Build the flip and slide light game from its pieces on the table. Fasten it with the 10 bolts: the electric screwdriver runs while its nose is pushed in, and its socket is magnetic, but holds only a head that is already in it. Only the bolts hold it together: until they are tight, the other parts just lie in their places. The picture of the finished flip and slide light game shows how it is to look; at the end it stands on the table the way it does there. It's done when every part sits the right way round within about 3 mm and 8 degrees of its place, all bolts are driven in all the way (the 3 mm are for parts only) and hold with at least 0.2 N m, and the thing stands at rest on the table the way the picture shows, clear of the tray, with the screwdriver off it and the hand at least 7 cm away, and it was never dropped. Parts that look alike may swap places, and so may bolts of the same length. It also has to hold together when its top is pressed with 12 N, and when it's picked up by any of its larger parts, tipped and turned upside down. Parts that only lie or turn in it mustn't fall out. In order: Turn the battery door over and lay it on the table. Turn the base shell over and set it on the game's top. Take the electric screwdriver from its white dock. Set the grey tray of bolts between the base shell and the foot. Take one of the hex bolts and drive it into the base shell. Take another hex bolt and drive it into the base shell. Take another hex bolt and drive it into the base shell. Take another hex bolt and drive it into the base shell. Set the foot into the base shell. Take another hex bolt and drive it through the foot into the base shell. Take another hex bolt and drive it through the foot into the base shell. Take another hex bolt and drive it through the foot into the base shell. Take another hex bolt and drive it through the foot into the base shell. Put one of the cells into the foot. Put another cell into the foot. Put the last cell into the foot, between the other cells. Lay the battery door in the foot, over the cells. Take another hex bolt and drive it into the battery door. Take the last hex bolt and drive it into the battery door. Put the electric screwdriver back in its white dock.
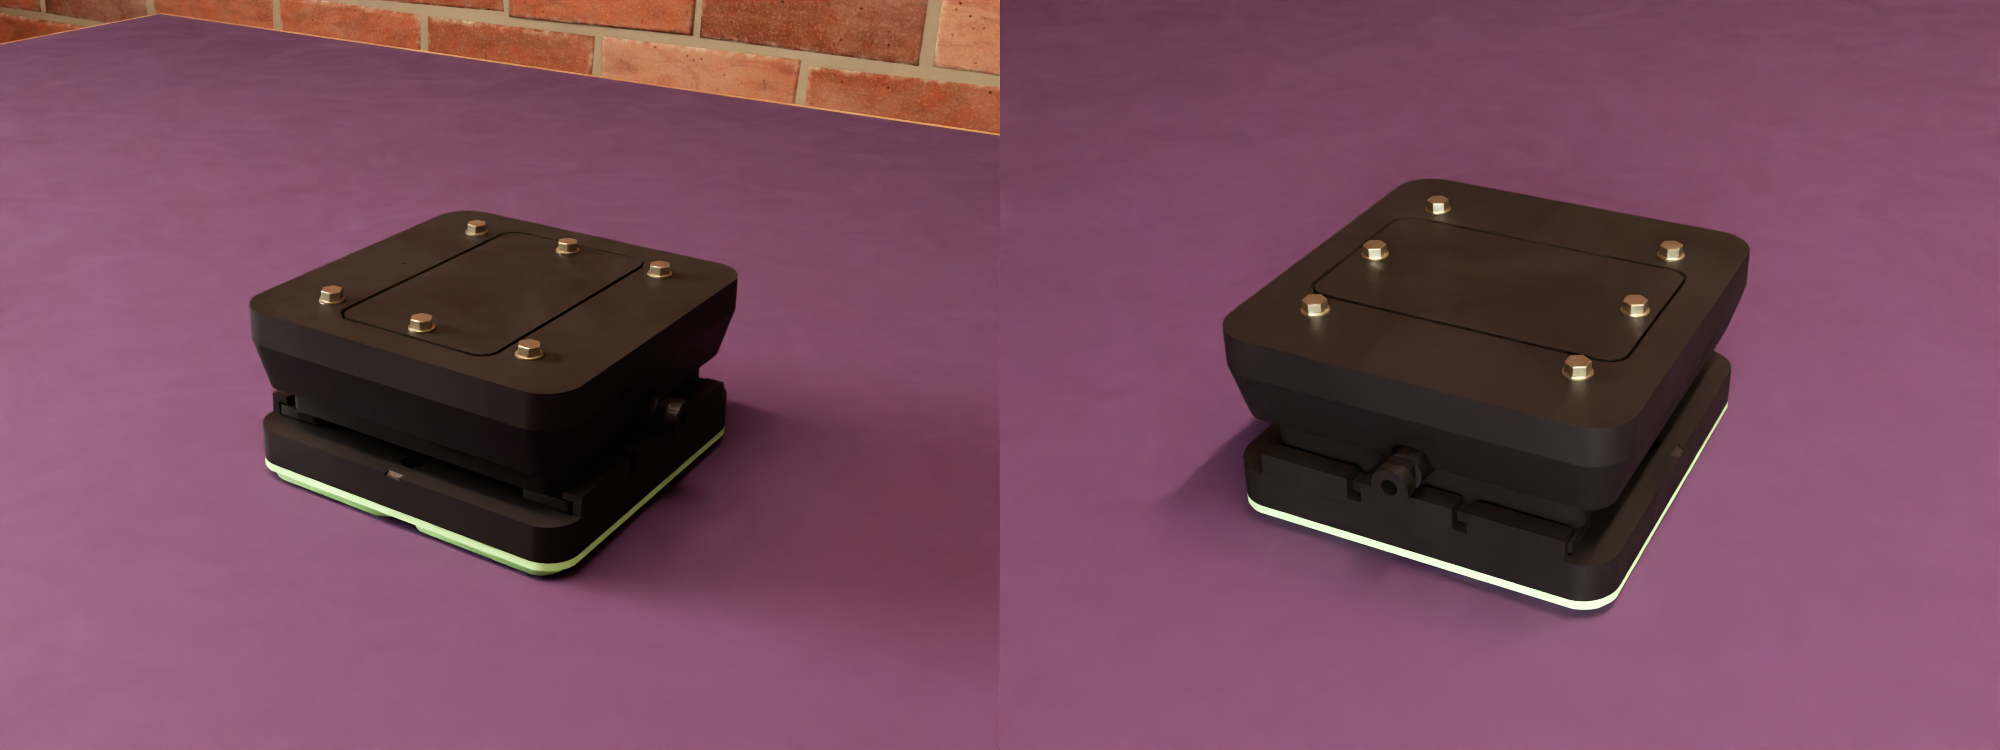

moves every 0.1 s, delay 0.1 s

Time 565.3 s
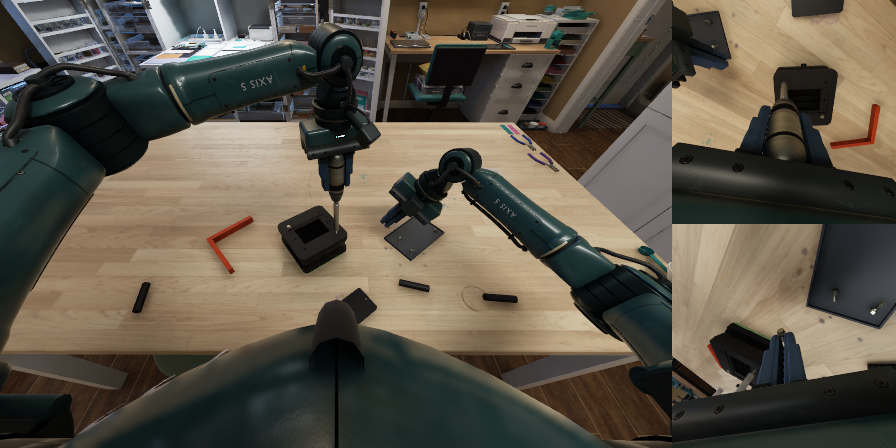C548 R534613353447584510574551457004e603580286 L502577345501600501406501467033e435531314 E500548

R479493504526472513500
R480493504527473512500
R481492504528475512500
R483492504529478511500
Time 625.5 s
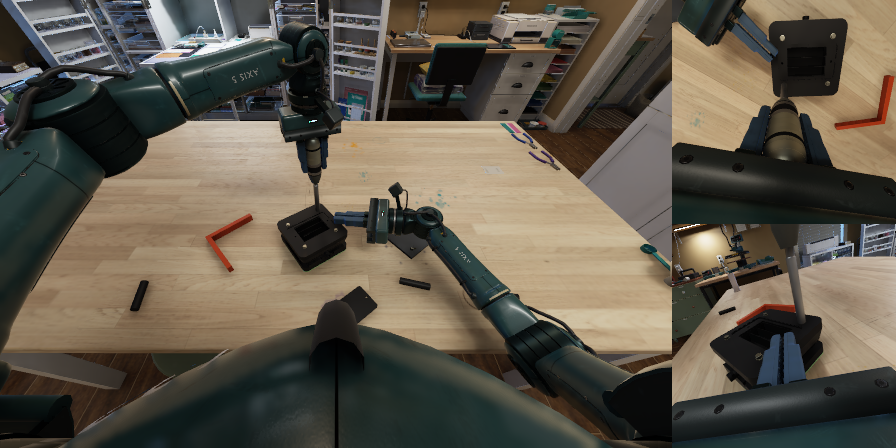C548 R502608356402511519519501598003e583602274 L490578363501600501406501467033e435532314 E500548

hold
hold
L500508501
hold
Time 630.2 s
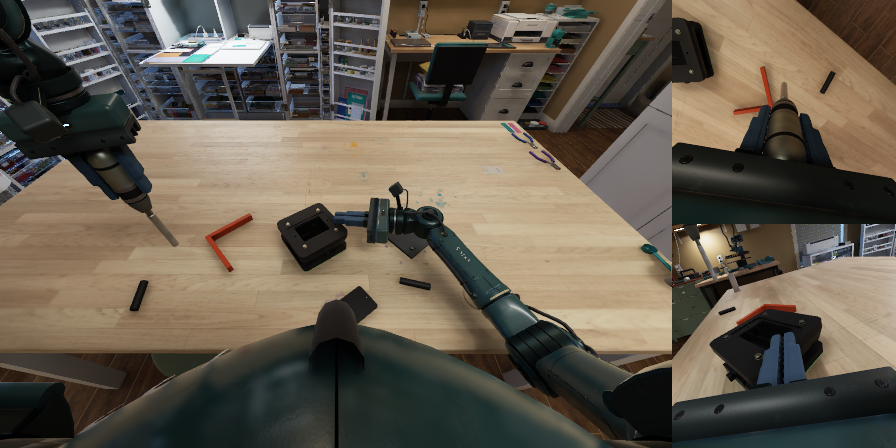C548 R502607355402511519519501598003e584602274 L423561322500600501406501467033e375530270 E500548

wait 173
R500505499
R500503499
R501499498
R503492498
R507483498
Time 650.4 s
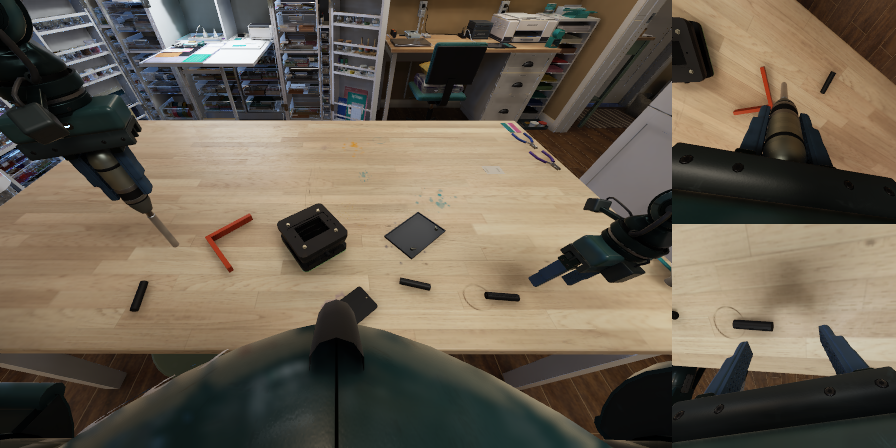C548 R616612310484599504598516508080e637529239 L423562322501600501406501467033e375530270 E500548

R530513487497511489500
R518515493498507493500
R508513497
R502509499
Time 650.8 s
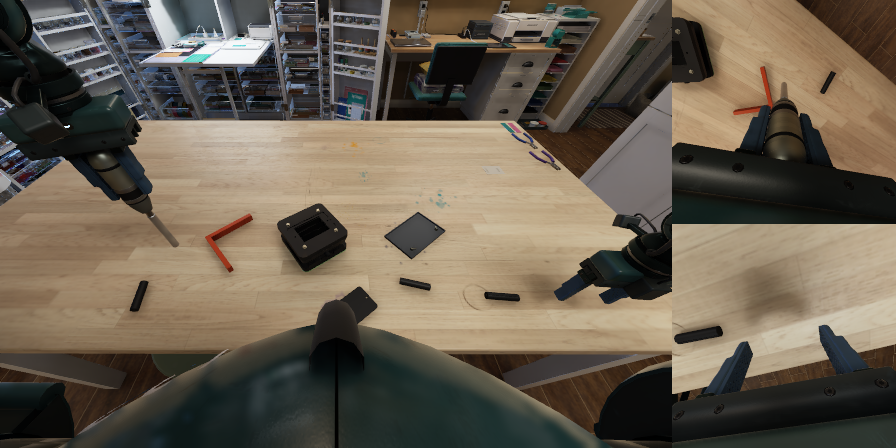C548 R630617304500600500600500491080e636525238 L423562322501600501406501467033e375530270 E500548

hold
hold
R500500500
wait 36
R500500500500500500460
R495501501
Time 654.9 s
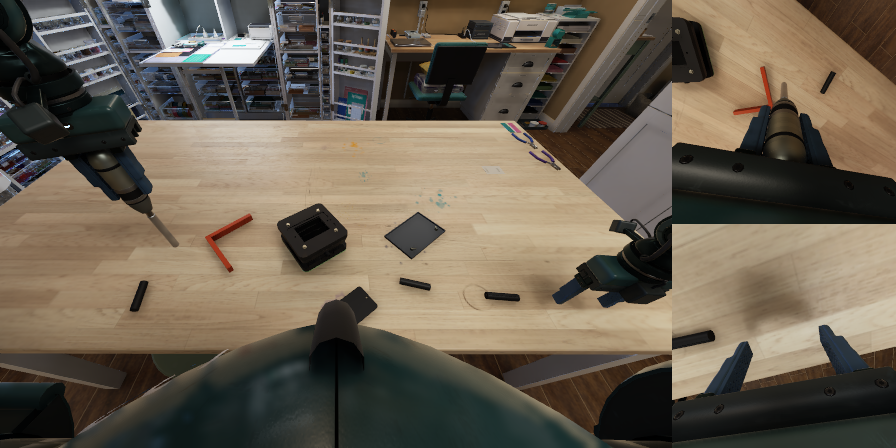C548 R630619304501600499600499491080e637526239 L423562322501600501406501467033e375530270 E500548

R489501503
R479501506
R470501510
R464501511
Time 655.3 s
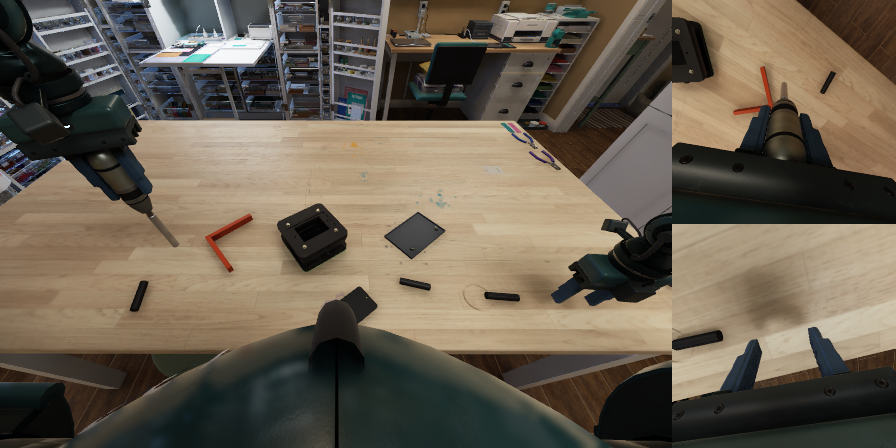C548 R626619305501600499600499491052e637529239 L423562322501600501406501467033e375530270 E500548

R463500510
R462500509
R462501508
R465503508
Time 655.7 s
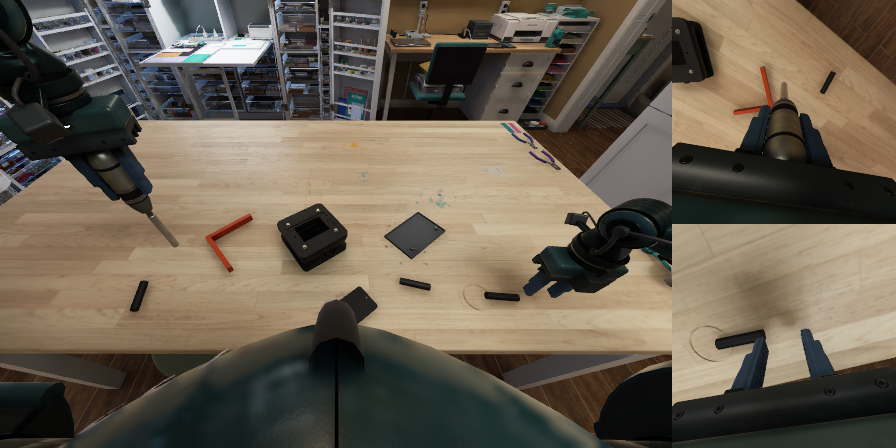C548 R611619309501600499600499491040e637545242 L423562322501600501406501467033e375530270 E500548

R472505506
R481508504
R491511502
R497510500
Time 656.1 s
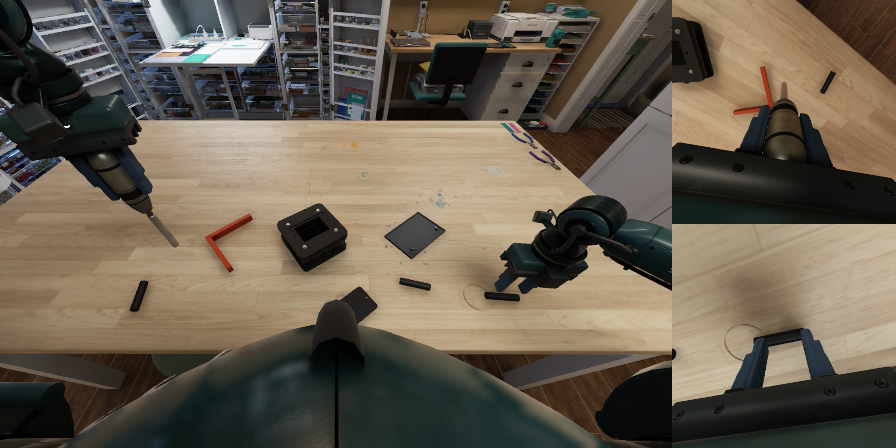C548 R599621312501600499600499491040e634559246 L423562322501600501406501467033e375530270 E500548

R499508499
R500505499
R500502499
R500501496
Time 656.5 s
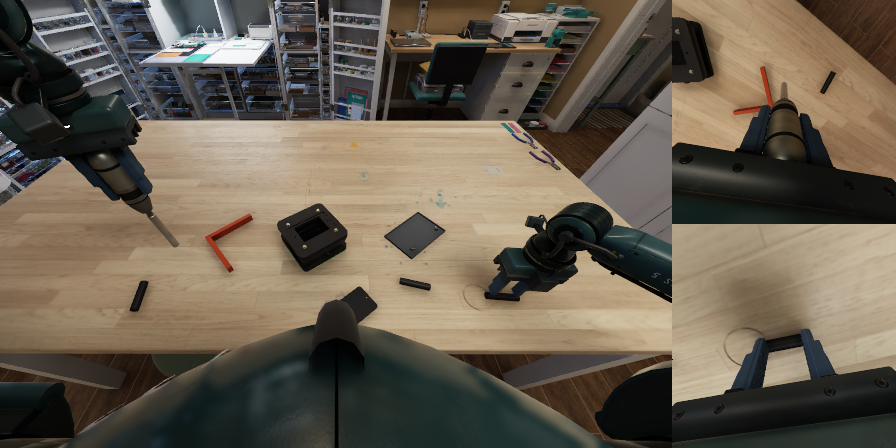C548 R598625312501600499600499491040e634561247 L423562322501600501406501467033e375530270 E500548

R499501493
R499501490
R499501489500500500500
R499501489
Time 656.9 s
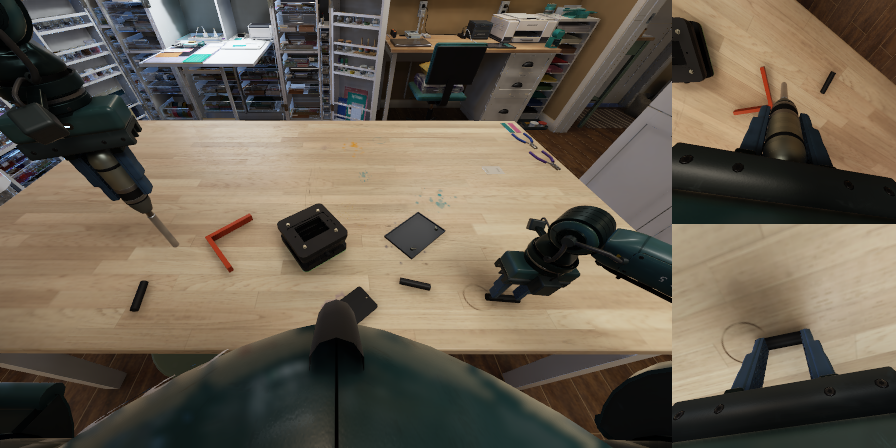C548 R598625310501600499600499491040e634558245 L423562322501600501406501467033e375530270 E500548

R499501490
R499501494
R499500497500500500540
R500496499
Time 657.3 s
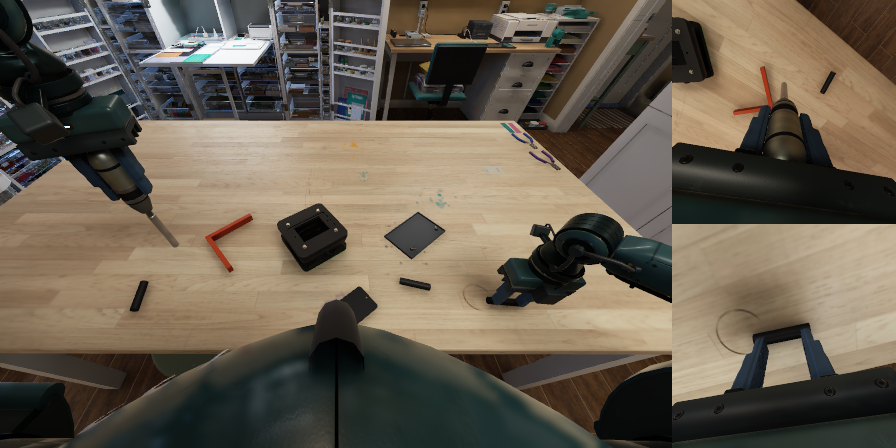C548 R597625306501600499600499491040e636554244 L423562322501600501406501467033e375530270 E500548

R500492501
R500488503
R500486504
R501487503
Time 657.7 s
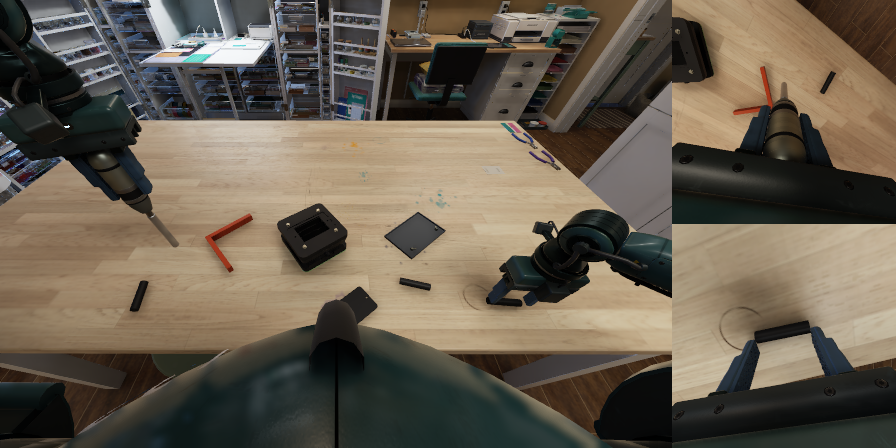C548 R597622306501600500600499491067e636553244 L423562322501600501406501467033e375530270 E500548

R501491503
R500495502
hold
hold
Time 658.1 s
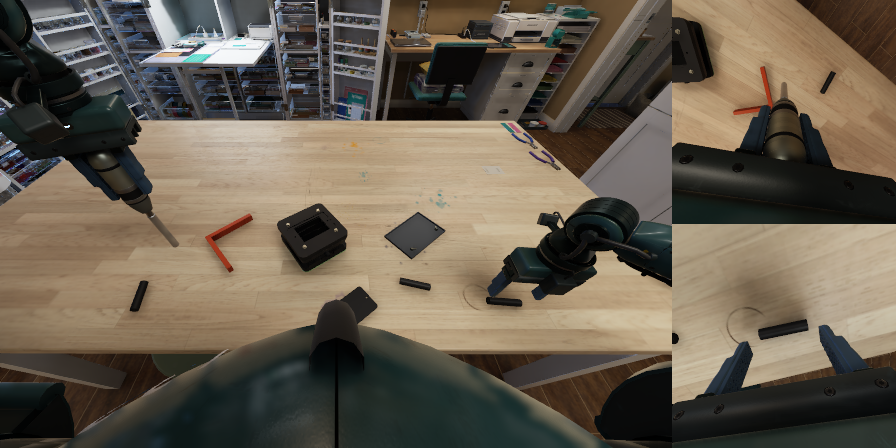C548 R597618308501600500600499491080e636552244 L423562322501600501406501467033e375530270 E500548

hold
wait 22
R500502499
R499504499
R499508499
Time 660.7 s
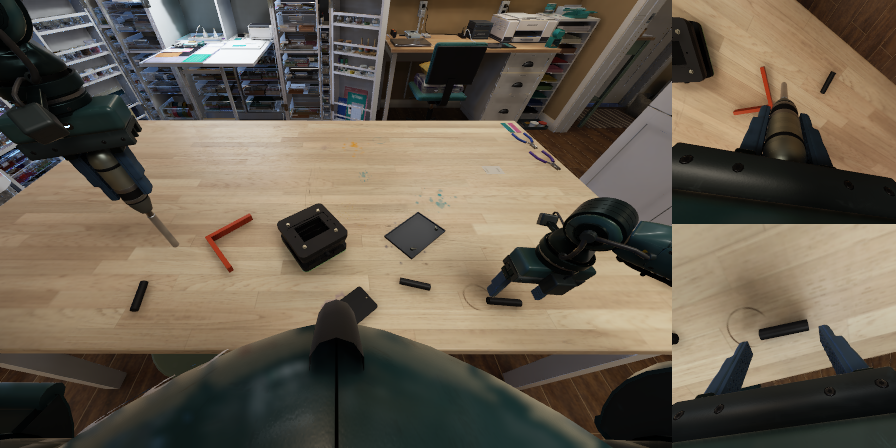C548 R597618307501600500600499491080e636553244 L423562322501600501406501467033e375530270 E500548

R499510500
R499512500
R499511500
R500510500
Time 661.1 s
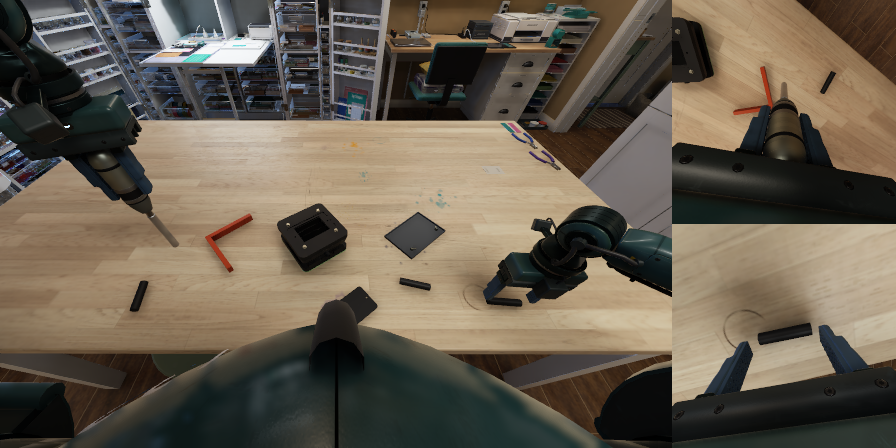C548 R597622307501600499600499491080e635555244 L423562322501600501406501467033e375530270 E500548

R501508500500500500460
R500506500500500500460
R500503500500500500460
R500501500500500500460
